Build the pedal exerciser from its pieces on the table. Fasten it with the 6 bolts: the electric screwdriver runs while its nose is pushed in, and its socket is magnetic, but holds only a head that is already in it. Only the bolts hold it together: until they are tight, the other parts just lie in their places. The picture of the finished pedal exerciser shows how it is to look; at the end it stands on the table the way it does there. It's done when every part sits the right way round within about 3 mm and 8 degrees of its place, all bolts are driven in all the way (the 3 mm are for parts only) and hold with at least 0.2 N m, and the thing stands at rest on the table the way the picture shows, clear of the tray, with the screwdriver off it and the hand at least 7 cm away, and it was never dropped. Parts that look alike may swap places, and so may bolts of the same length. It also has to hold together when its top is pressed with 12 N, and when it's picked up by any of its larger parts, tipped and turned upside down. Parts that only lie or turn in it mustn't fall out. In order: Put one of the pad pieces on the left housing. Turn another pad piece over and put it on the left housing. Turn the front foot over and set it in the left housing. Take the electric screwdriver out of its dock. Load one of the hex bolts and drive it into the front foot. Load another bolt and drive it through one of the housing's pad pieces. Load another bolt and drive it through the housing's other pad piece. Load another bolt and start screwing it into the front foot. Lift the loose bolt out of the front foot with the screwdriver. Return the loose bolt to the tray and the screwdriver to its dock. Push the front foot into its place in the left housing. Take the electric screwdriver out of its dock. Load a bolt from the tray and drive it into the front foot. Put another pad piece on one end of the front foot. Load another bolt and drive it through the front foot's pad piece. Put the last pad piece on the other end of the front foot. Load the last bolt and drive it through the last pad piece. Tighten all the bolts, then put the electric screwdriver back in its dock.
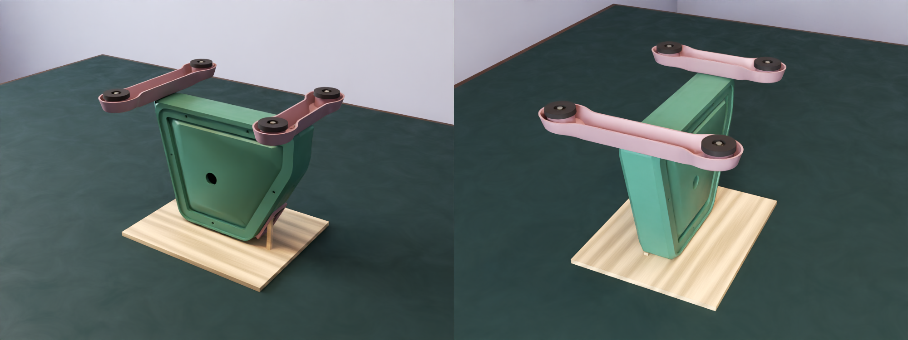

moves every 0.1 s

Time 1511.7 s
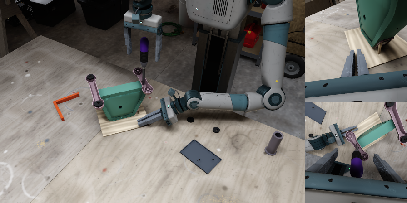C544 R493659482499600500407500537110e431597540 L486738462412546489488501599008e630707475

hold
hold
hold
hold
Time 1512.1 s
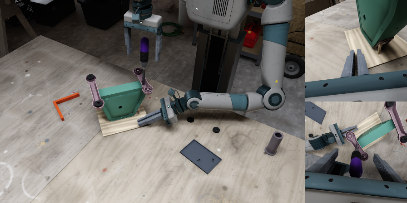C544 R493659482499600500407500537110e431597540 L486738462412546489488501599008e630707475

hold
hold
hold
hold
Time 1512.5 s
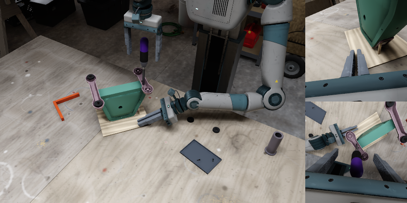C544 R493659482499600500407500537110e431597540 L486738462412546489488501599008e630707475

hold
hold
R499501500500500500460
R499501502499500500460
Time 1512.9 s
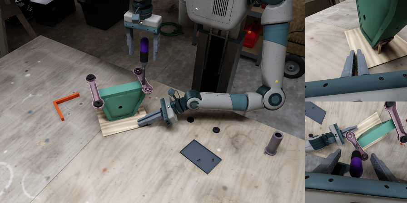C544 R493659482499600500407500537092e431597540 L486738462412546489488501599008e630707475

R499501504497500501470
R500502508495500502500
R501502511494500502500e495496512
R501502511494500502500
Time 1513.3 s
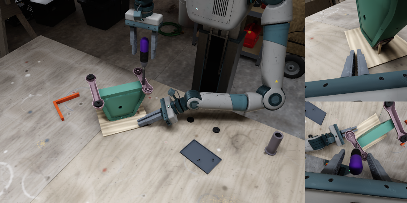C544 R493660484498600496407500537070e430597542 L486738462412546489488501599008e630707475

R501501509495500502500
hold
hold
hold
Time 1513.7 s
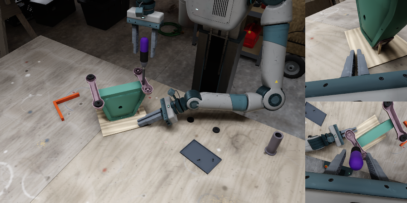C544 R493660487496600491407500537062e429596545 L486738462412546489488501599008e630707475

hold
R499500499500500500460
R499500500500500500460
R499500500500500500460
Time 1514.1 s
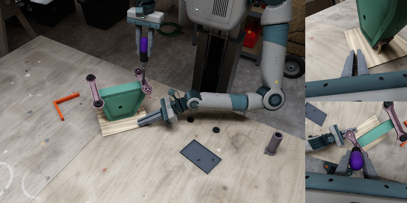C544 R494660487496600491407500537033e429596545 L486738462412546489488501599008e630707475

R498500500500500500490
R499499500500500500490
R499500500501500500490
hold
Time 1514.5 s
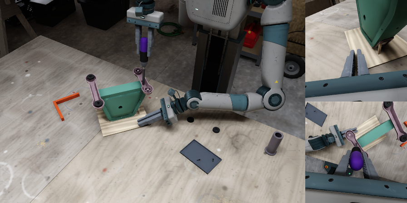C544 R493660487497599490407500537033e429596545 L486738462412546489488501599008e630707475

hold
R499500500
hold
hold
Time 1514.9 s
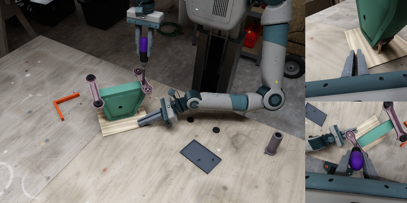C544 R493660487496599490407500537033e429596545 L486738462412546489488501599008e630707475

hold
hold
hold
hold
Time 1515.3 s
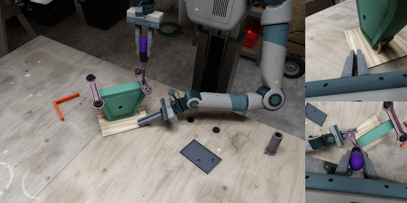C544 R493660487497599490407500537033e429596545 L486738462412546489488501599008e630707475

hold
hold
hold
hold
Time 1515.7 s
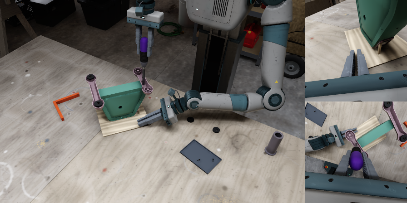C544 R494660487496599490407500537033e429596545 L486738462412546489488501599008e630707475

R500501498505500502500
R501501496508501504500
R503502494509501504500
R503503493
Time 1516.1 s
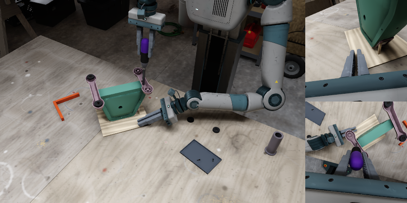C544 R494659485494600495407496537033e431595541 L486738462412546489488501599008e630707475

R501505495
R500508497
R499510498
R499511498
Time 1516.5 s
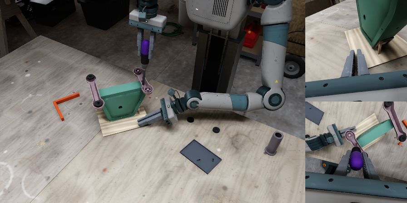C544 R495660484493600497407494537033e433595539 L486738462412546489488501599008e630707475

R499511498
R499510498
hold
hold
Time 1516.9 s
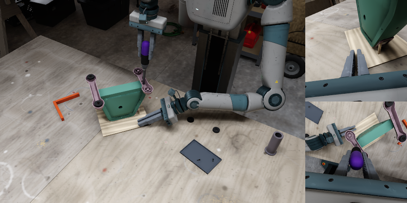C544 R495661483493600499407494537033e433595537 L486738462412546489488501599008e630707475

R499510501
R499508501
R496505501499499498500
R493501500500499496500
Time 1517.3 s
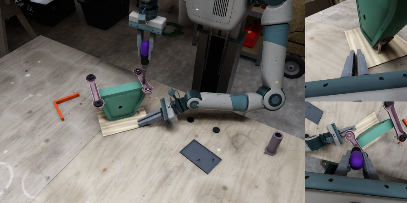C544 R494661483494600499407494537033e433596537 L486738462412546489488501599008e630707475

R492499500500499495500
R492497500500500495500
R494498500500500496500
R496500501
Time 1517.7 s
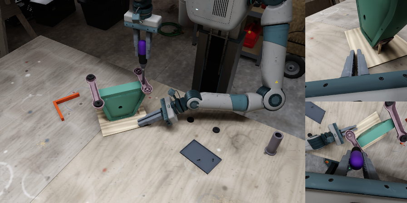C544 R492660483499600500407499537033e431597541 L486738462412546489488501599008e630707475

hold
hold
hold
hold
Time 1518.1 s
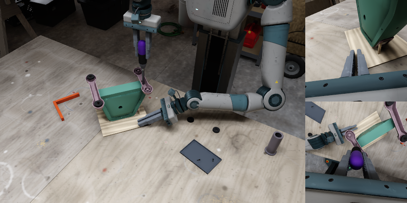C544 R492660483499600501407499537033e431597541 L486738462412546489488501599008e630707475

hold
hold
hold
hold
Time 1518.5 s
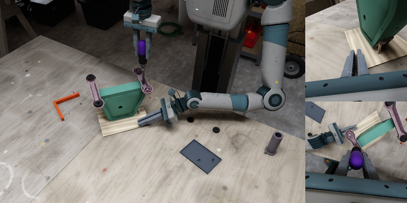C544 R492660483499600501407499537033e431597541 L486738462412546489488501599008e630707475

hold
hold
hold
hold
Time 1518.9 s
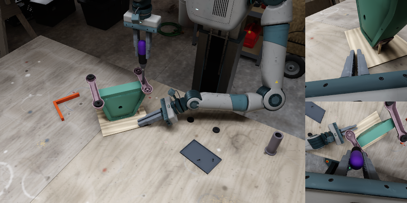C544 R492660483499600501407499537033e431597541 L486738462412546489488501599008e630707475

hold
hold
hold
hold
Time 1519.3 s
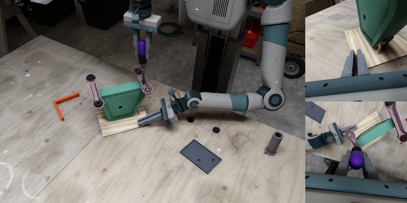C544 R492660483499600501407499537033e431597541 L486738462412546489488501599008e630707475

hold
hold
hold
hold
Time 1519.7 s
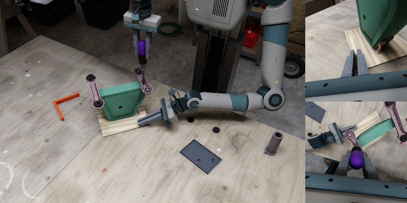C544 R492660483499600501407499537033e431597541 L486738462412546489488501599008e630707475

hold
hold
hold
hold
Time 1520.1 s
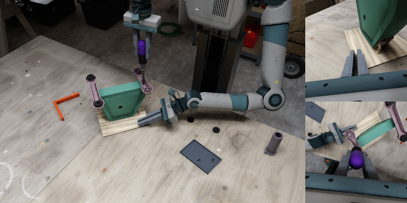C544 R492660483499600501407499537033e431597541 L486738462412546489488501599008e630707475

hold
hold
hold
R498501500500500499500
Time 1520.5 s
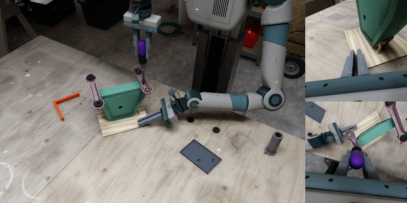C544 R492660483499600501407499537033e431597541 L486738462412546489488501599008e630707475

R497501498502500497500
R496501497504500495500
R494502496504500495500
R493503496
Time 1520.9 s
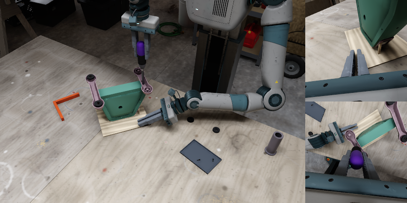C544 R491660482502600504407501537033e431598541 L486738462412546489488501599008e630707475

R494506497
R496509498
R497511498
R497511498
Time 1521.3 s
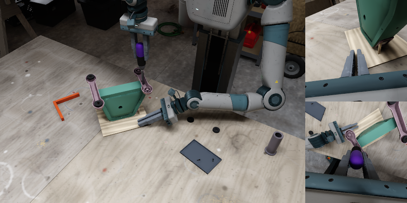C544 R491661482504600506407502536032e431599540 L486738462412546489488501599008e630707475

R497510498
R497511499
R497510499e501500497
hold
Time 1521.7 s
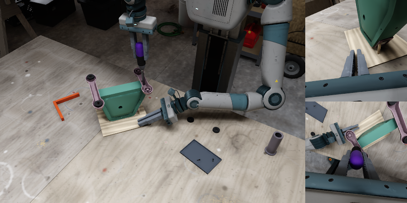C544 R491661482506600502407504537033e430600542 L486738463412546489488501599008e630707475

hold
R498508498
R499504500501500503500
R500500502500500505500
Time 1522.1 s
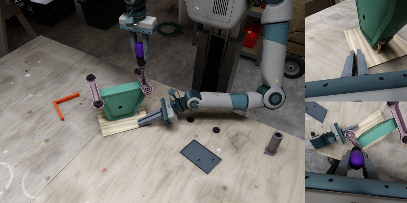C544 R491661482505600502407504537033e430599542 L486738463412546489488501599008e630706475

R502499504499500506500
R502498505499500506500
hold
R500501502501500504500
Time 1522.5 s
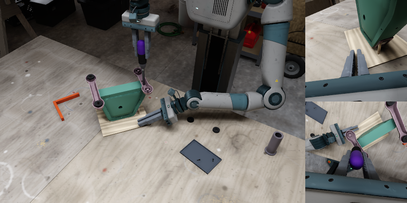C544 R492660484502600498407503537033e429598543 L486738463412546489488501599008e630706475

hold
hold
hold
hold
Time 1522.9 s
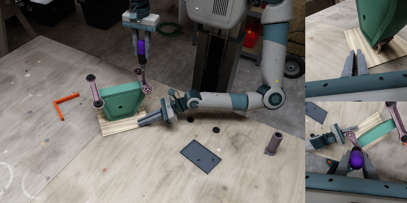C544 R492660484502600498407503537033e429598543 L486738463412546489488501599008e630706475

hold
hold
hold
L506532501
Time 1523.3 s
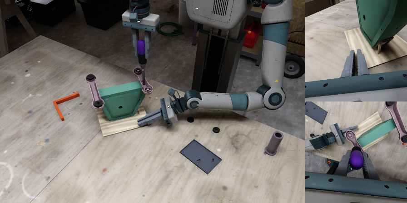C544 R492660484502600498407503537033e429598543 L486738463412546489488501599008e630706475

hold
hold
hold
hold
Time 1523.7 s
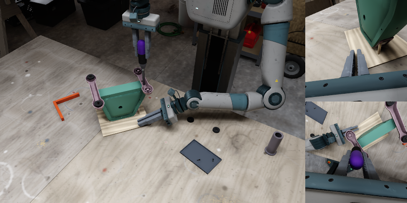C544 R492660484502600498407502537033e429598543 L486738463412546489488501599008e630706475

hold
hold
hold
hold
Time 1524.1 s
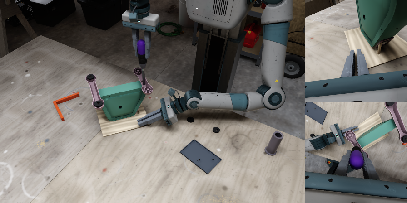C544 R492660484502600498407503537033e429598543 L486738463412546489488501599008e630706475

hold
hold
hold
hold
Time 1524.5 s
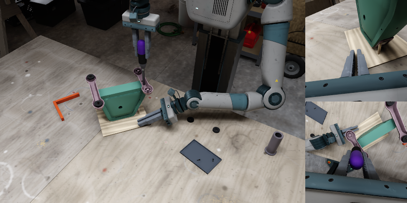C544 R492660484502600498407503537033e429598543 L486738463412546489488501599008e630706475

hold
hold
hold
hold
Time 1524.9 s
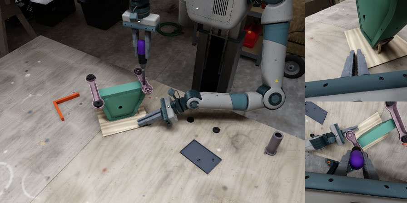C544 R492660484502600498407503537033e429598543 L486738463412546489488501599008e630706475

hold
hold
R499501500502500503500
R498501502499500502500
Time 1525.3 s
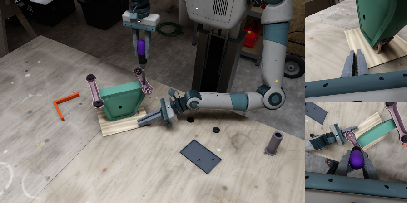C544 R492660484502600498407502537033e429598543 L486738463412546489488501599008e630706475

R499501503496500502500
R499501505495500502500
R499501506
R499503504
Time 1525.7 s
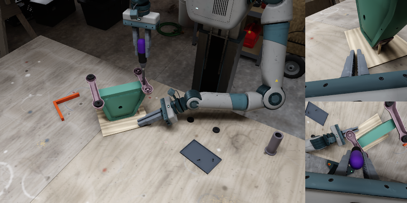C544 R492660485502600493407504537033e428598546 L486738463412546489488501599008e630706475

R499506502
R499508500
R499510499501500502500
hold
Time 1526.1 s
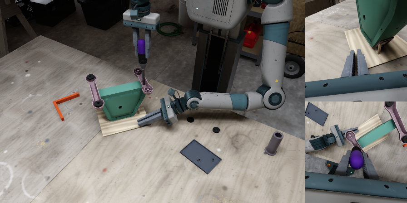C544 R492661485501600492407504537033e427599547 L486738463412546489488501599008e630706475

R499507500
hold
hold
hold
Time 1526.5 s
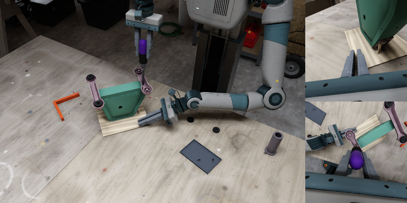C544 R493661485497600493407500536033e429598544 L487738463412546489488501599008e630706475

hold
R497503499501502497500
R498499497503501497500
R499497495505501497500
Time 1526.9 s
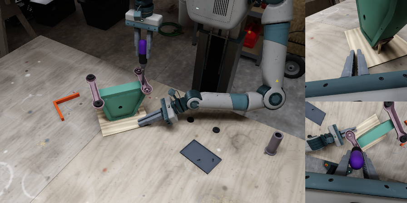C544 R493660485497600495407499537033e429597543 L487738463412546489488501599008e630706475

R499496494506500497500
R499498496505500497500
hold
hold
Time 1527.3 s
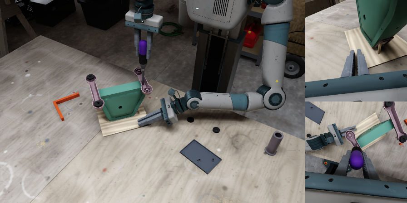C544 R493660483497600499407497537033e431596540 L486738463412546489488501599008e630706475

hold
hold
hold
hold
